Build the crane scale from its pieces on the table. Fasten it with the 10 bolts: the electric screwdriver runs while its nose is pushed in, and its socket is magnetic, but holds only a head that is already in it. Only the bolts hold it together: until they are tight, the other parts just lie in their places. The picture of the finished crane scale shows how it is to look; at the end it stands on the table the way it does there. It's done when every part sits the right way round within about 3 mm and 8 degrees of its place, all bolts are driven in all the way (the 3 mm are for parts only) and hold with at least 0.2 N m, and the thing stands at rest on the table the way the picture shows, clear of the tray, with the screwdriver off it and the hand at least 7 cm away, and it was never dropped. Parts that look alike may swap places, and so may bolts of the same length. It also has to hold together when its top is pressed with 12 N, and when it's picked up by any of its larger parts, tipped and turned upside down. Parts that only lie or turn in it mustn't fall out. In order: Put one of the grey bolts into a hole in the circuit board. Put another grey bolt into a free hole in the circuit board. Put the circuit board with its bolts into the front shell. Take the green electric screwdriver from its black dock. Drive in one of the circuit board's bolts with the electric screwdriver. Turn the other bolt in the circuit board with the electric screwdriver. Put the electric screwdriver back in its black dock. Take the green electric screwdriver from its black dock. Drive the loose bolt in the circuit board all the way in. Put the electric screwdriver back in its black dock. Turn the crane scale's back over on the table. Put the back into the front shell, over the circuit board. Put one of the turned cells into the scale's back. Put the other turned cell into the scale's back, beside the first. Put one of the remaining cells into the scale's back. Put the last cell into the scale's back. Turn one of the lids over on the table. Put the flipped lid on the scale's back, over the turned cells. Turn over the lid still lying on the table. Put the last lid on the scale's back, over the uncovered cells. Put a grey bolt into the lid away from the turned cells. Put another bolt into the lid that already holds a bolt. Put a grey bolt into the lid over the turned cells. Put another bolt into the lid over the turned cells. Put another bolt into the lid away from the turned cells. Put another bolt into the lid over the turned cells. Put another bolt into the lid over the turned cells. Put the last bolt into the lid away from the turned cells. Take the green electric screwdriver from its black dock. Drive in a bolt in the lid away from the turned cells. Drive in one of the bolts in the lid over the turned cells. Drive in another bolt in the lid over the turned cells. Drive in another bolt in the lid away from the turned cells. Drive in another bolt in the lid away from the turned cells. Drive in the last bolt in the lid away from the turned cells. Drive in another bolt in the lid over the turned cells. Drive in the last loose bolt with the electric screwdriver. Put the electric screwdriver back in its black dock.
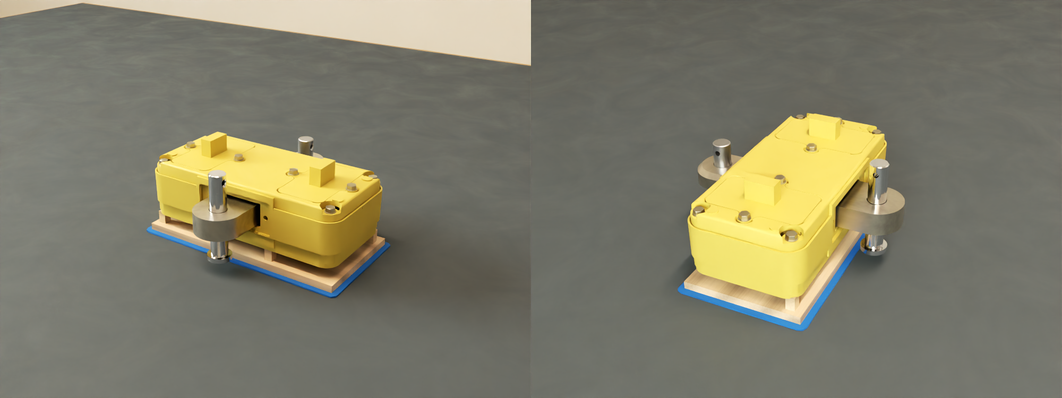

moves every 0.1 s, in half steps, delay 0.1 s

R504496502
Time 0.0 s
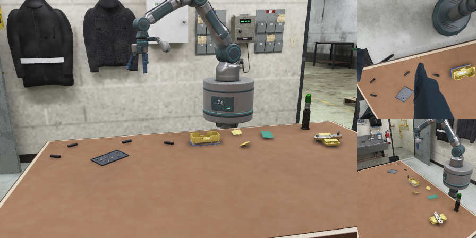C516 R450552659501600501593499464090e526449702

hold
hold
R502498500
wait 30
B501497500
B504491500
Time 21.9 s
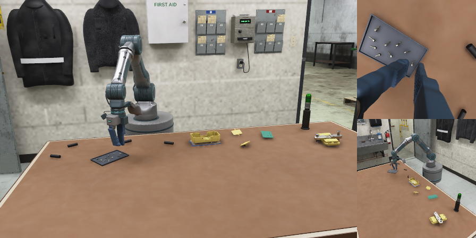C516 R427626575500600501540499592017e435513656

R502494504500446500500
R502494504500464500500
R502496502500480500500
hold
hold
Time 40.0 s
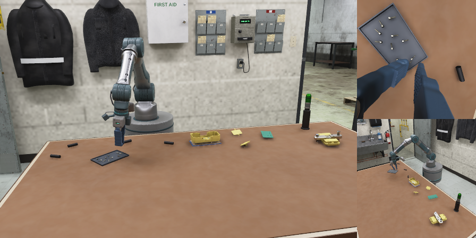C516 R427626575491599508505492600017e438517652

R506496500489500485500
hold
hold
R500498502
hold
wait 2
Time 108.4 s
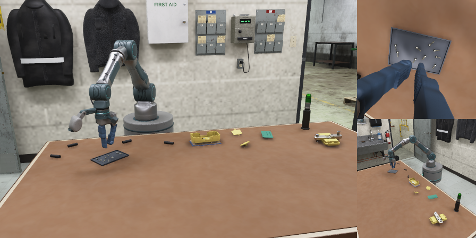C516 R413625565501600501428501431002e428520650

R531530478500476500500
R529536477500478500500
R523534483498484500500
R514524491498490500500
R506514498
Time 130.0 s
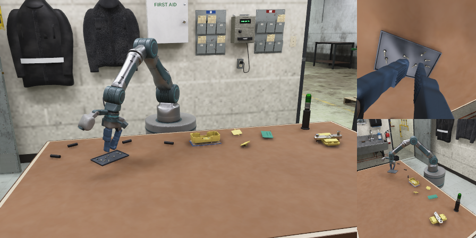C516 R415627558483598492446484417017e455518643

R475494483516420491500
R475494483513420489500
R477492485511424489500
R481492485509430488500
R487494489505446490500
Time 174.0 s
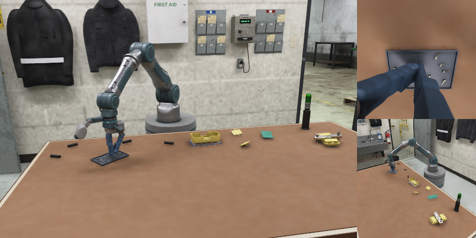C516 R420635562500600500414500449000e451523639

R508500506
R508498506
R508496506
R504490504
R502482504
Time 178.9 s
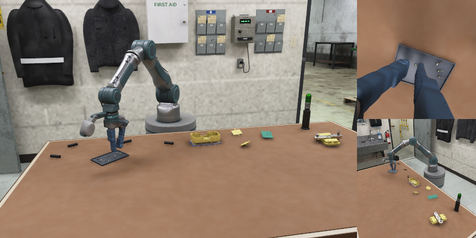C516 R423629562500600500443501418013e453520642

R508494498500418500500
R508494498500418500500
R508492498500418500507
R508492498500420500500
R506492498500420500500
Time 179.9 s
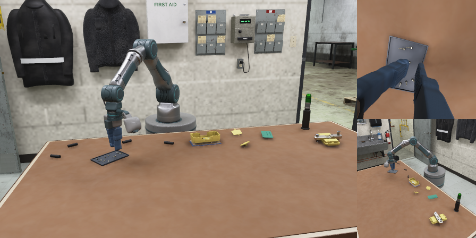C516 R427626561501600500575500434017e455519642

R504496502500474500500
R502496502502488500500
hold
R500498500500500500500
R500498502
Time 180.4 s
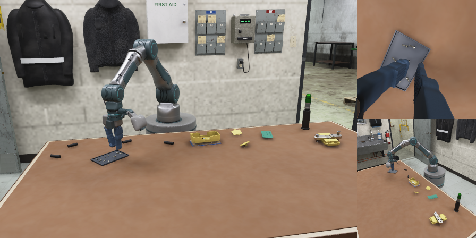C516 R428626561501600501586500449017e456519642

hold
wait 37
R500498502500498500500
R500498502500490500500
R498500504500478500493
R498504508500458500500
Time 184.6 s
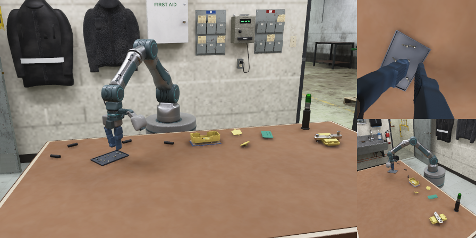C516 R427626561501600501587500451017e455519642

R495508512498440500483
R493510512498426500500
R491510512500420500500
R492514510500420502500
R493516510500424502500
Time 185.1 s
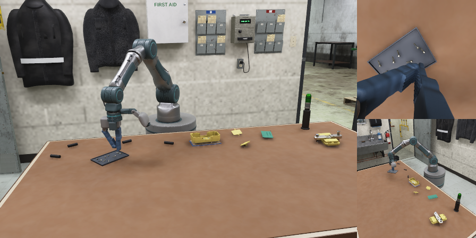C516 R426628564501600500600499504000e455519642

R496518508500438500500
R496522504502456500500
R498522502502476500500
R500518502500490500500
R498510500
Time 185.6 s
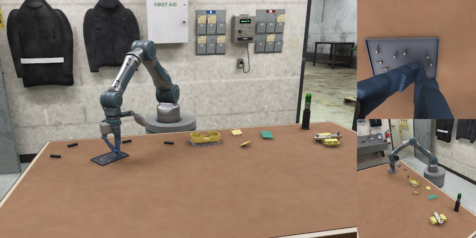C516 R424634565500600501586499551000e453520641

R494504500
R492500498
R490496497
R492492498
R496488500
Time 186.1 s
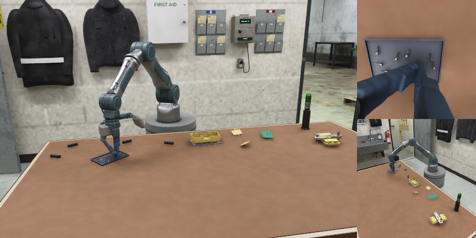C516 R423636564500600501585499552000e452522640

R502484502
R504482504
R504484502
R502488502
hold
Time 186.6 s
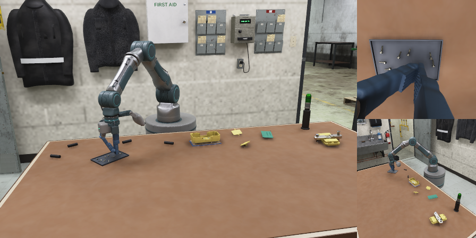C516 R422633564500600501585499552000e453521641

hold
hold
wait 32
R502494500500500500514
R504488498500500500507
R510480493500500500513
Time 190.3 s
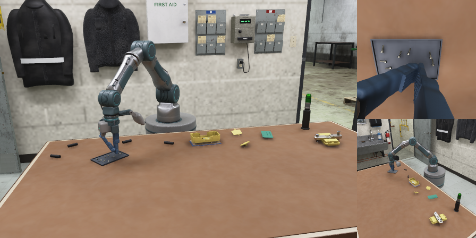C516 R423632564500600501585499552000e453520641

R523472483
R533468474500500500503
R533474476
R525484483
R512492493
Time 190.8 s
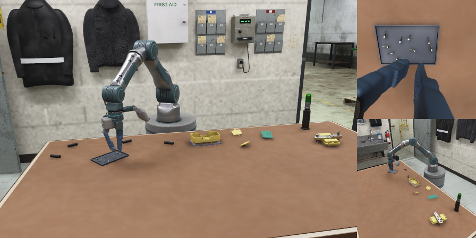C516 R429626559500600501586499552016e456520640

R504496498
hold
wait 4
B501498500
B503490500
B506476500
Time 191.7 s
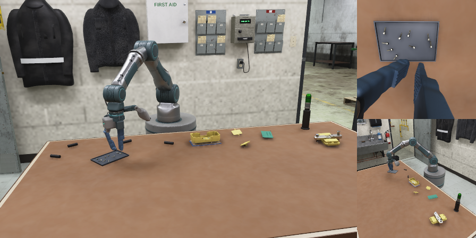C516 R430626558500600501585499552016e456520640

B510461500
B513450500
B514444500
B514442500
B514446500
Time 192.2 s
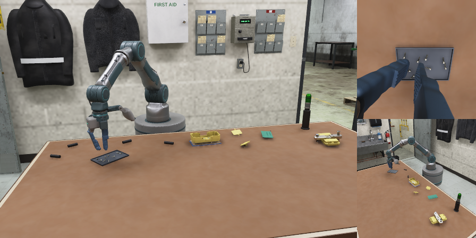C516 R409626560500600501585499552016e435521642

B512454500
B509467500
B505482500
R506496500
hold
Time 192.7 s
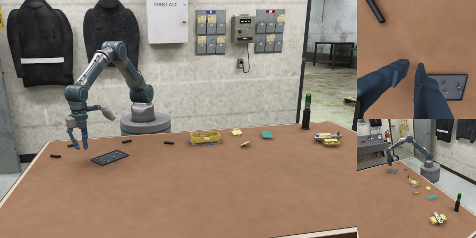C516 R387626562501600501585499552016e414520644

hold
hold
hold
hold
hold
hold
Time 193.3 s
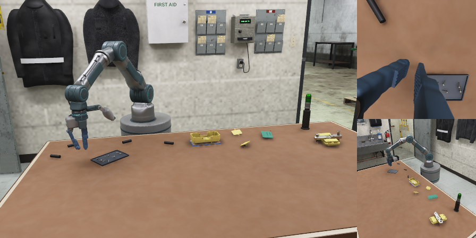C516 R388625562500600501585499552016e414520644

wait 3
R502498500500506500500
R504498498500516500500
R506498496500536500500
R510498495500556500500
R514498493500572500500
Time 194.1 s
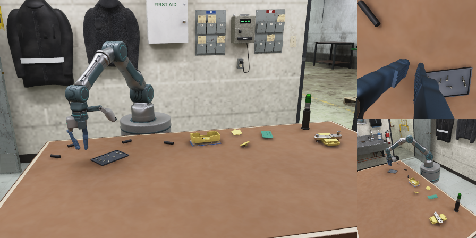C516 R389626561501600501594499535016e415521644

R516498491500580500500
R519498489498584500500
R519498487498586500500
R519496487500586500500
R517496489500586500500
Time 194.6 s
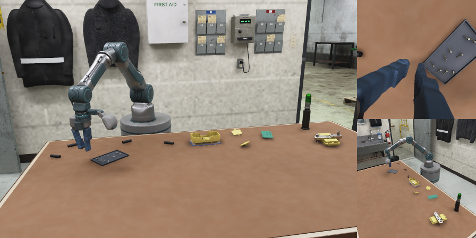C516 R393626558501600501593500462016e416522642

R517496489500586500500
R519496489500586500500
R519496489500586502500
R516496491498586502500
R516496491498586500500
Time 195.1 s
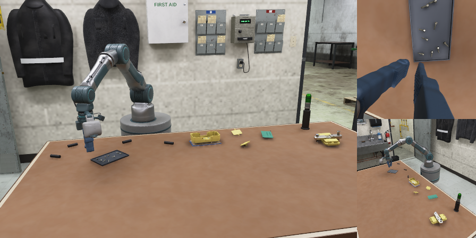C516 R398625554500600502538501408016e418524640

R516496491498584500500
R516498491500580500500
R514498491500576500500
R510500493500562500500
R506498496500542500500
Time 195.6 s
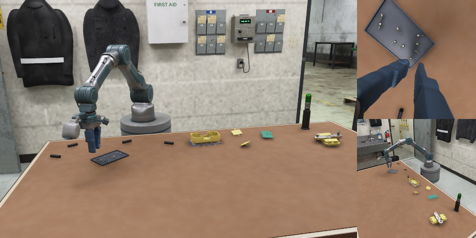C516 R401625551501600501467501406016e420525638

R504496498500522502500
hold
R500498502
hold
hold
hold
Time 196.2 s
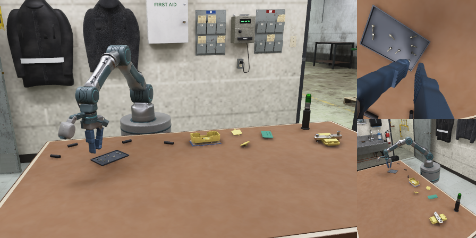C516 R402625551500600501454501411016e421525638

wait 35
R504498506500500498497
R513502513
R529506522498498500491
R555512531498496500500
R568516538500496500494
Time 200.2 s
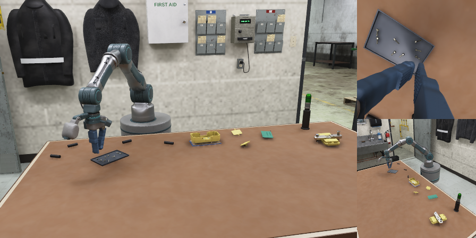C516 R406627553501600500454500411005e422524639

R570526538500496500500
R556532531500496500500
R535532520
R517524513
R508514508500500498500
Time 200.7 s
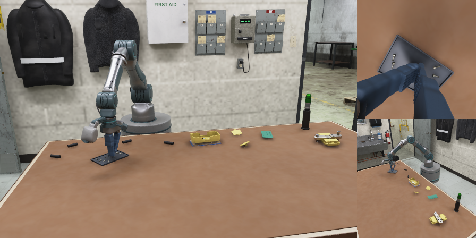C516 R420635561500600500457500410000e429519642

R505504510
R503498512
R505496512
R503494510
R502488508
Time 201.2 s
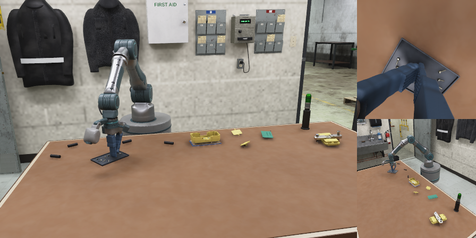C516 R422636563501600500457501410000e430519643

R500482506
R500480502
R498484500
R500488502
hold
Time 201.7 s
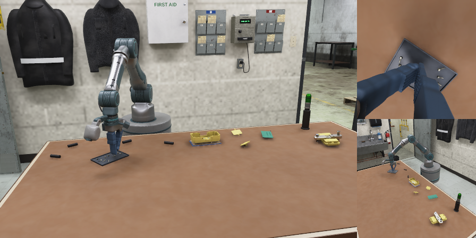C516 R422632563501600500457501410000e430517644

R500496502
hold
hold
hold
R498494504
R496490504500504500500
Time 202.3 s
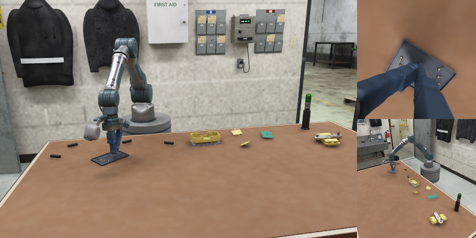C516 R422632563501600500457501410000e430517644

R488484507500514500514
R475478511500526500509
R467476514500536500517
R463478514500540500500
R467482514500538500500
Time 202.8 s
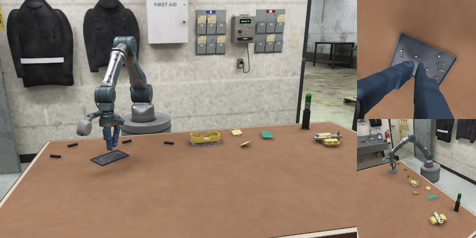C516 R417628565501600500439501421017e428515647

R475486511500528500500
R484492507500516500500
hold
hold
R502496502500500502500
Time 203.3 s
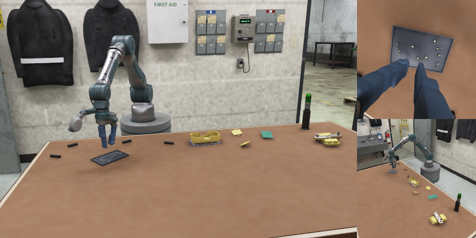C516 R412626567501600500426501433017e426513649

hold
hold
hold
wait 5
B498504500
B492515500
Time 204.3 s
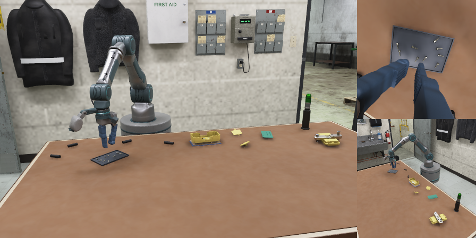C516 R412626567500600500426500433017e426513649

B484530500
B477541500
B474547500
B475546500
R498500500 B478539500
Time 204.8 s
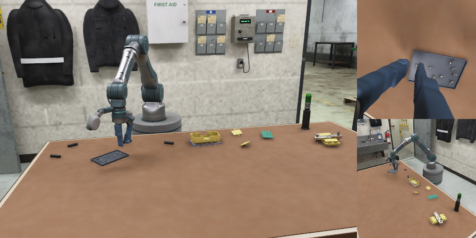C516 R433625570500600500426500433017e444513652

B485527500
B493513500
hold
hold
hold
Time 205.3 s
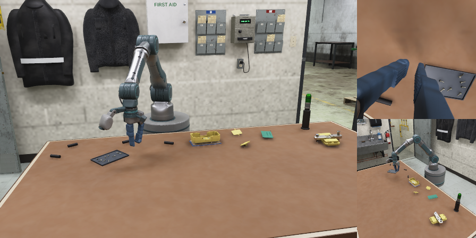C516 R443626571500600500426500433017e457514653

hold
hold
hold
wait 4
R498498502
R490498501500502500500
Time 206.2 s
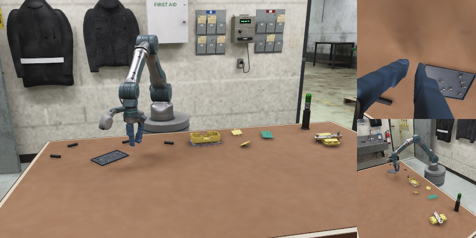C516 R443626571500600500426500433017e457513653

R476496499
R454496496500506500500
R434496495500508500500
R418498494500510500500
R412496494500510500500
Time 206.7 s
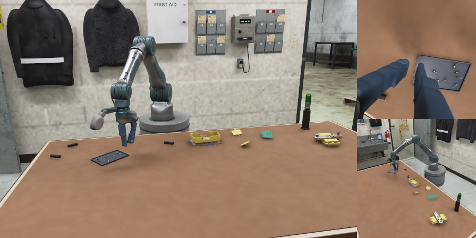C516 R432626570501600500423501436017e453515652

R416496492500510502500
R426496492500510502500
R446496495498508502500
R464498500
R484496501
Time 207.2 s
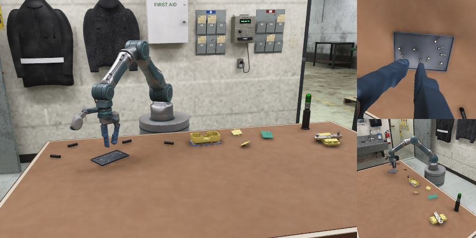C516 R413625568501600500418501443017e444520650

hold
R502498500500500500500
R502498502
hold
hold
hold
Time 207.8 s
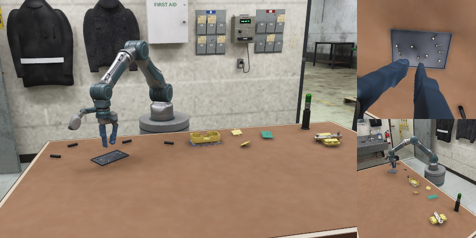C516 R412625568501600500418500443017e443520650

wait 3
R502498500
R504502496498502506500
R510510491493502512500
R521518481487502521500
R527524475481502527500
R529528475481502527500
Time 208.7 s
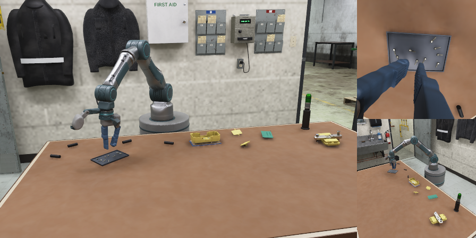C516 R414628566492600496418491444017e446519650

R523528481485500519500
R515522489491500512500
R504512496
hold
hold
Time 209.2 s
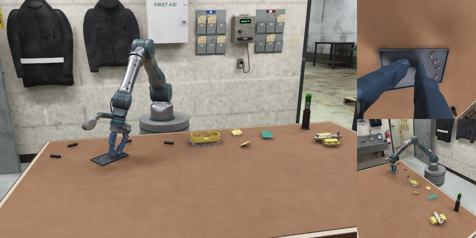C516 R419634561477596485420473447017e452519649

hold
R502498502
hold
R500500502
R498502502
